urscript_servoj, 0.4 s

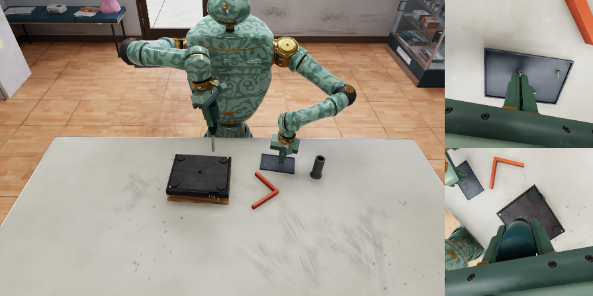R joints 127 23 -95 86 144 -99 29, 539 -47 333, 10 22 -97, 90 -43 0, 37. L joints 71 54 -76 118 -144 106 16, 431 232 35, 0 -1 -100, -23 -97 1, 2. Torso joints 247. Base. Camera 1397 13 991, -73 -3 -68, -3 100 0
servoj([2.2142, 0.3958, -1.6517, 1.4939, 2.5047, -1.7338, 0.5142]) # right
rq_move(168) # right
servoj([1.2353, 0.9449, -1.3313, 2.0659, -2.5175, 1.8442, 0.2717]) # left
rq_move(251) # left
set_torso([0.247])
set_base([0.000, 0.000, 0.0000])

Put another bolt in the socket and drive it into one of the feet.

servoj([2.2213, 0.1382, -1.6740, 1.3219, 2.4677, -1.6736, 0.6723]) # right
rq_move(191) # right
servoj([1.2222, 0.9818, -1.1972, 1.9715, -2.1809, 1.6712, -0.1251]) # left
rq_move(255) # left
set_base([0.000, 0.000, -0.0001])
